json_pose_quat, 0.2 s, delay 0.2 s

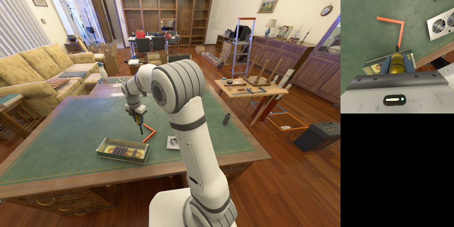R 521 272 210, 0 0 -100, -50 -86 0, 33. Base. Camera 7 140 709, 74 -9 -66, -12 -99 0
{"arm": {"position": [0.521, 0.272, 0.210], "rotation": [0.001, -0.965, 0.261, 0.000], "gripper": 0.033}, "base": [0.000, 0.000, 0.000]}

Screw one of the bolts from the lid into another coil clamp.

{"arm": {"position": [0.480, 0.352, 0.215], "rotation": [0.004, -0.984, 0.177, 0.000], "gripper": 0.000}}
